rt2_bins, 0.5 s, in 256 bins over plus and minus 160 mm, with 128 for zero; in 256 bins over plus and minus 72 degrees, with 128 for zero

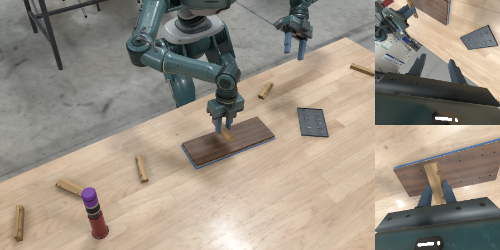R 528 -283 83, 0 0 -100, 13 99 0, 27. L 480 48 231, 60 -60 -53, 33 79 -52, 56. Base. Camera 1198 -865 949, -60 39 -70, 54 84 1

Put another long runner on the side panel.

0 129 128 98 128 128 128 255 135 200 104 113 186 170 125 128 128 128
